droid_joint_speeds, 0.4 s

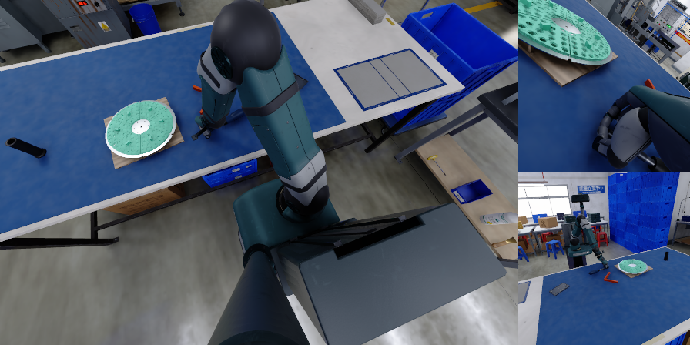R joints -26 29 126 -12 13, 497 241 -1, -6 12 -99, 96 28 -2, 0, tips 18 41 106, 19 53 107, 7 45 63. Torso joints 510. Base. Camera -7 155 676, 34 -12 -93, -33 -95 0

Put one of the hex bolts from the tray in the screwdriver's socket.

[0.00, 0.08, 0.27, -0.88, -0.10, 1.00, 0.000, 0.000, 0.000, 0.000, 0.000, 0.000, 0.000, 0.000, 0.000, 0.000, 0.000, 0.000, 0.000]
